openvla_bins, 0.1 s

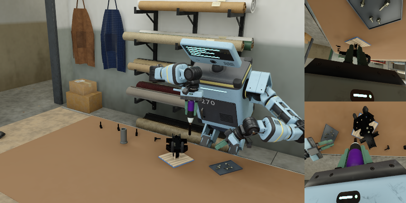R 203 58 1569, -2 96 29, -95 -10 29, 34. L 349 238 1581, -68 55 48, -39 28 -88, 13. Base. Camera 822, 2 -95 -31

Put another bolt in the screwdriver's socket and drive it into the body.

116 130 133 128 128 128 1 134 135 129 116 135 105 30 128 128 128
